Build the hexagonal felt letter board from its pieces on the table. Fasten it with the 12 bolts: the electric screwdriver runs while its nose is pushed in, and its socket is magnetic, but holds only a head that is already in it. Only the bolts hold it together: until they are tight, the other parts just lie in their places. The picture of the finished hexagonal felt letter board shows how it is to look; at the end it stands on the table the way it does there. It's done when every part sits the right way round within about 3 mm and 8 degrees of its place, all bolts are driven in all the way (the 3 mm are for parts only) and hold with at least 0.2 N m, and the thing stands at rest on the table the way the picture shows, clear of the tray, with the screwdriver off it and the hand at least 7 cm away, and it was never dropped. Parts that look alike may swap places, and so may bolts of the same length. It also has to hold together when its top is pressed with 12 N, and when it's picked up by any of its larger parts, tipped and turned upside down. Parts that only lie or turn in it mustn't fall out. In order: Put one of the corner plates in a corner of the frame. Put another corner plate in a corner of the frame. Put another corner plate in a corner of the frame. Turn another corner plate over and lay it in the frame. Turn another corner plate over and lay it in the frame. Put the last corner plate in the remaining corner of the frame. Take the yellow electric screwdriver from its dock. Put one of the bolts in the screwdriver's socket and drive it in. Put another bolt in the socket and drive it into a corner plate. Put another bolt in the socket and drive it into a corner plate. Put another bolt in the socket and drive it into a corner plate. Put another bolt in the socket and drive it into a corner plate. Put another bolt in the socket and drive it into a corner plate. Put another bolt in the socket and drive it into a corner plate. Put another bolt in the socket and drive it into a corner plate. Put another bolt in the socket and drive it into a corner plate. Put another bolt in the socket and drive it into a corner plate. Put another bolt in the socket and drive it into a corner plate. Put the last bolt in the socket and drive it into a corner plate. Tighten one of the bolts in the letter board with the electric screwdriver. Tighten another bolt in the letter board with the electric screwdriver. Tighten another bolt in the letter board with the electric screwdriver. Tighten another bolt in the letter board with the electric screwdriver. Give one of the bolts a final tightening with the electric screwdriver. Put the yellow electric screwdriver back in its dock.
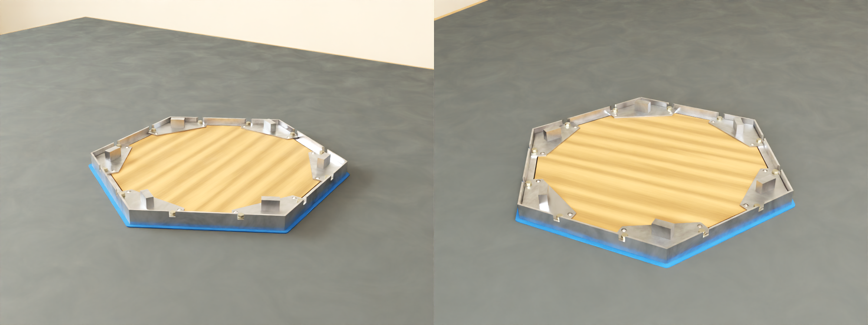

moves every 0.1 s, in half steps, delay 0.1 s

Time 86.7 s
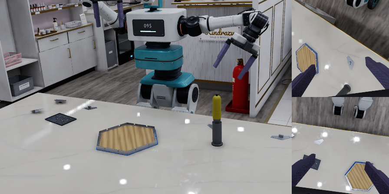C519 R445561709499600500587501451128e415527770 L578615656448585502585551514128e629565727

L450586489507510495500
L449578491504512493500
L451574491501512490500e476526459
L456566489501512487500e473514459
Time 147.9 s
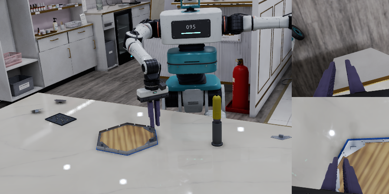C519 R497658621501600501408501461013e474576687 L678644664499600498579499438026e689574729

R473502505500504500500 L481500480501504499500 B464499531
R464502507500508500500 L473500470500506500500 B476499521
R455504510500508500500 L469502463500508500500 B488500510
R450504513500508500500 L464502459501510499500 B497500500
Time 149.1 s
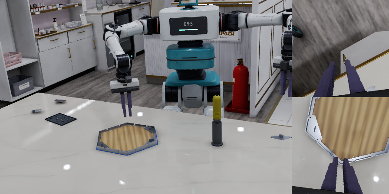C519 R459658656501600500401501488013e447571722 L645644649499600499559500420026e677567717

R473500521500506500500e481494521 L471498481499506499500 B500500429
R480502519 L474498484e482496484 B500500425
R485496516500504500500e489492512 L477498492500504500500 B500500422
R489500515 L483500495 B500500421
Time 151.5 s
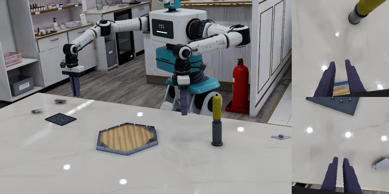C519 R387658734501600500414501551013e428574798 L530644615498600499498499400026e594572648

R507502474500494500500 L527502500 B561503545
R505500486 L517502502500498500500 B560503544
R501500496 L506500500 B555502541
R497498506 L493500499 B546501535
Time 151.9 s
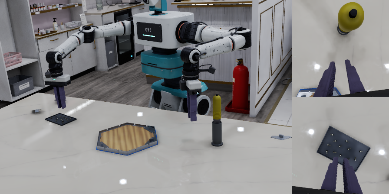C519 R375658692501600500406501535013e408575761 L536644599499600499514499401026e594574643

R492498517499504501500 L482498499501502499500 B536501527
R486498528499506501500 L473498497500506500500 B524501518
R485498535500506500500 L463498496500508500500 B511500509
R483498539500508500500 L457498496500508500500
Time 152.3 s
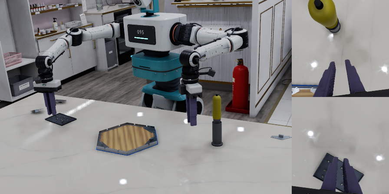C519 R368659676501600500405501531013e394575743 L533644590499600499519499402026e589572636

R483498536500508500500 L463496496499506501500e470482483
R487500523 L476500497499504501500
R495500512500502500500 L487500496
hold
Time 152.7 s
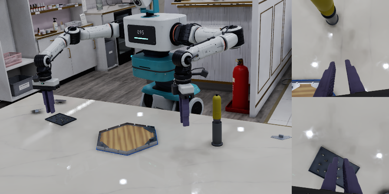C519 R365658682501600500406501535013e390574749 L526644590499600499515499401026e583569632

R500500500
hold
hold
hold
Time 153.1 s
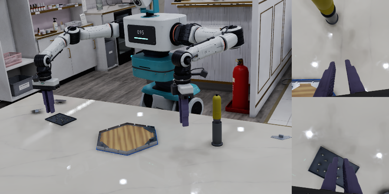C519 R365658682501600500406501535013e390573749 L526644590499600499515499401026e583569632

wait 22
R500500500500500500540
R496500504500500500540
R491500513500500500540
R479500529500498500540
R466500542500498500540
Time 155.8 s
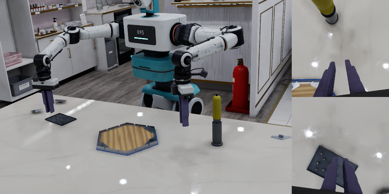C519 R363658684501600500406501535013e389573750 L526644590498600499515499401026e583569632

R457498556500496500540
R450496566500496500540
R448496574500496500540
R448498577500494500540
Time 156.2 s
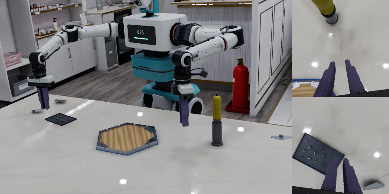C519 R353658698500600500405500533024e385573760 L526644590498600499515499401026e583569632

R447500576500494500540
R444500573501494499540
R444500573501494499540
R445502572500496500540
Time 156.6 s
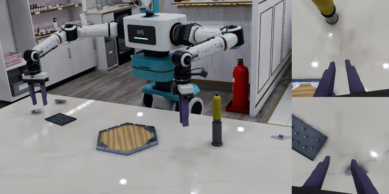C519 R342658714501600500404501528053e382573772 L526644590498600499515499401026e583569632

R452508564501496501540
R461514554501496501535
R475518536
R484518521
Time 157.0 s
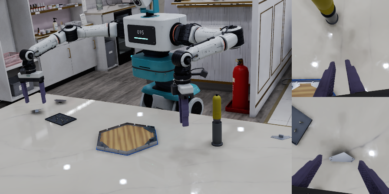C519 R332660728501600500403501525097e381575778 L526644590498600499515499401026e583569632

R493512507
hold
hold
hold
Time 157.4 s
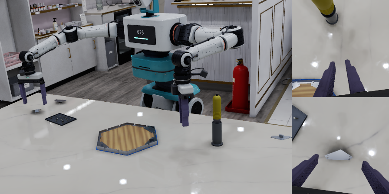C519 R331662729501600500403501525112e381576779 L526644590498600499515499401026e583569632

hold
R500500500
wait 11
R501504499500498500486
R503510497
R503522494
R503536494500498500500
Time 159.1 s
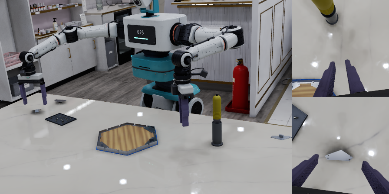C519 R331663729501600500403501524112e381577779 L526644590499600499515499401026e583569632

R501542496
R500536497
R501526499
R500518500
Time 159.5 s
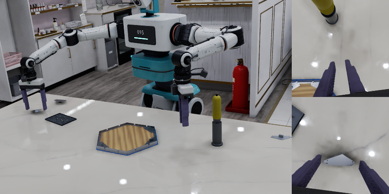C519 R331671728501600500403501523098e382581776 L526644590499600499515499401026e583569632

R499512501
hold
hold
R500500500500500500460
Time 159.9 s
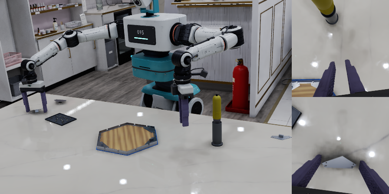C519 R331673728501600500403501523098e382582775 L526644590498600499515499401026e583569632

R500500500500500500460
R500500500500500500460
hold
R499500501500500500460
R500500500500500500490
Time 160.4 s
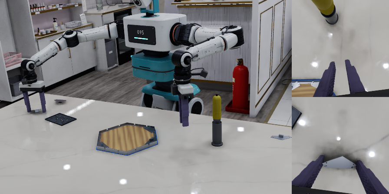C519 R331673728501600500403501523083e382582775 L526644590499600499515499401026e583569632

R500500500500500500490
R500500500500500500490
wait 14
R500494500 L497500503
R500484500 L491498510503498503500
R500466500e497476506 L481496521506498505500
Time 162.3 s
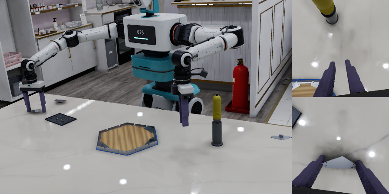C519 R331673728501600500403501523083e382582775 L525644590498600499515499401026e583569632

R501444499 L473494532509496508500
R515430492497498497500 L462490544512494511500
R537428483493496493500 L453488554516492515500
R563442473487492488500 L448486563519492518500
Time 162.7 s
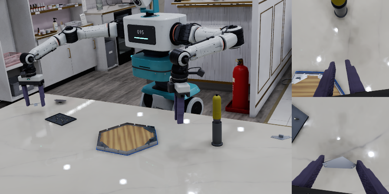C519 R333662727501600499403501523083e381576779 L520642596493600505518506402026e583569632

R583462462481488482500 L446486565521492519500
R593476458478486480500 L443484565522492520500
R594482459474486478500 L441482565522490520500
R594482459471486479500 L442482563523490519500
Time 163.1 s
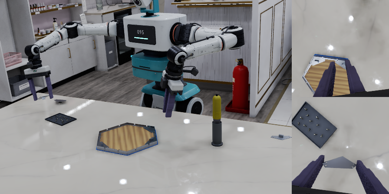C519 R349653720512598487402514514083e381572788 L508639611479596519522524405026e584570632

R593480458471486479500e504506537 L442480563525490520500
R590480458471486479500 L445482563526492519500
R586482459471486481500 L446482562526492519500
R585484461470486483500 L446482562526492519500
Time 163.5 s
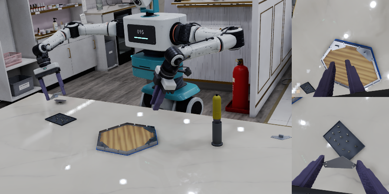C519 R369649711528591469404529499083e382574796 L495634625464587534524544413026e583571632

R583480465468486482500 L445480560526492519500e496498499
R583480465468488482500 L445478560526492519500
R582482467468490484500 L446478559525492517500
R583482465467490486500 L447482560526492516500
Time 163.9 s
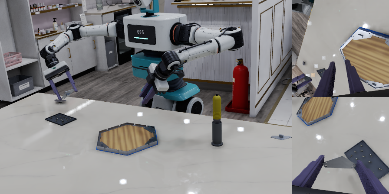C519 R387645702543577453410539481083e383578802 L483629638451573547522563425026e582571632

R585480464465490485500e505518513 L447482560528494517500
R585480464467490486500 L446482562528494517500
R583480465467490486500 L445484563528494517500
R586480465465492487500 L445486563526494516500
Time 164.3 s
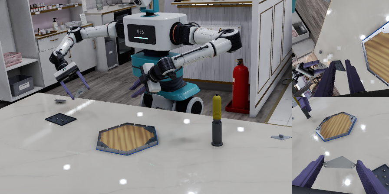C519 R406641694554558439416541464083e384583805 L471625651440556557517579441026e579572630

R586478465465494487500 L442488563526496516500
R588476466465494487500 L443492562525496515500e467536486
R589476465465494487500e505548486 L444500558522496512500e467550489
R584476468470496489500 L450506552517498511500
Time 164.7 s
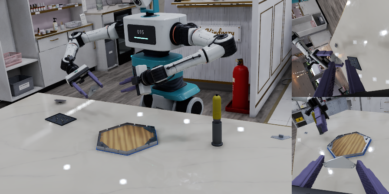C519 R425637686562536430422537450082e385592805 L459622665433537564510590458026e573578627

R571478473476498491500 L458510543513498507500e467542494
R556486481481498494500 L467512533507498504500
R535490486487498496500 L477508522
R518494492 L486504512
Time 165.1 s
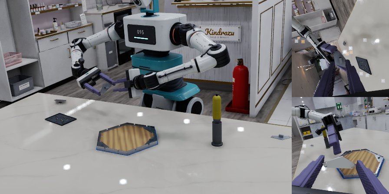C519 R441633679565518427425531441082e387600801 L450624674431527567505595468026e566587625

hold
R503500500
hold
L500500500
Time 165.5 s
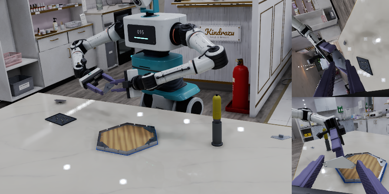C519 R443632678566516426426530440082e387602800 L448624676430526567505595468026e564588625

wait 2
L497502503500500500494e499510501
L493504507501500501500
L488506513
L481508521500498503504e487524502
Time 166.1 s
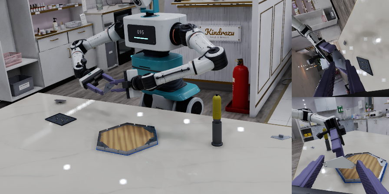C519 R443632678566516426426530440082e387602800 L447625676430526567505595468026e564589625

L481508521
L485506516e489520500
L489502509
hold
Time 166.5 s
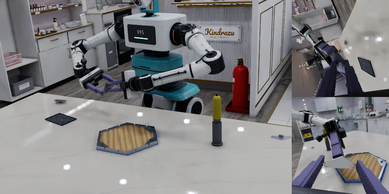C519 R443632678566516426426530440082e387602800 L443626680429525566504595468020e561594625

hold
L500502500500500500480
L500502500
hold
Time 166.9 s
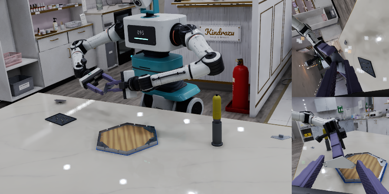C519 R443632678566516426426530440082e387602800 L443626681429525566504595468020e560594625

hold
hold
L500500500
hold
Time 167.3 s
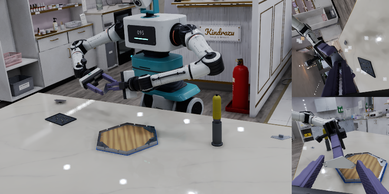C519 R443632678566516426426530440082e387602800 L443626681429525566504595469007e560594625

hold
hold
hold
hold
R500500500500500500522
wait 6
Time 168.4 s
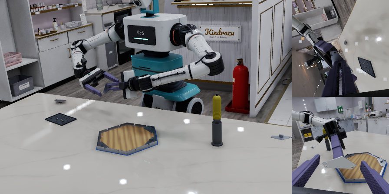C519 R443632678566516426426530440104e387602800 L443626681429525566504595468007e560594625

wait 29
R497500503 L503498497
R489498509 L508496491
R481496521503500500500 L516496485494502500500e519500506
R470494535507502501500 L523500478483504498500
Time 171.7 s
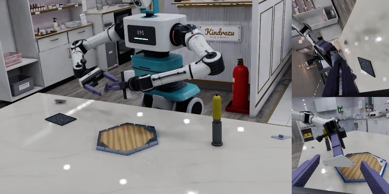C519 R442632679566516426426530440104e387602801 L444626680429525566504595468007e561594626

R460496547516502504507 L526506475474506495500
R446502559524502506500 L523510475469508496500
R439508563529504507500 L520514478467508494500
R435518562533504508500 L519520477467510494500
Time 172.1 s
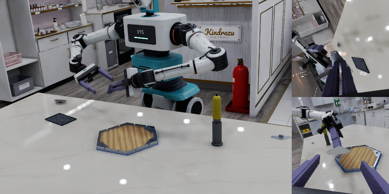C519 R433631689564526428424535445104e388593810 L449627675433538564504588452007e565589626

R435524559534506510500 L516524479467512494500
R436528555534506510500 L512526481466512493500
R440530554533508508500 L512528484467512492500
R440528554533508508500 L511528485469514493500
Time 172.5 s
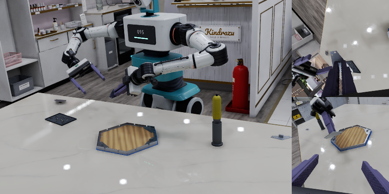C519 R419636703558547434419542459111e390584819 L452633671440556557503573431007e564584625

R440526554533508511500 L511528485469514493500
R439526552533510511500 L509528487470516491500
R441526552530512511500 L509528487471516490500
R443524551530512511500 L508528486471516490500
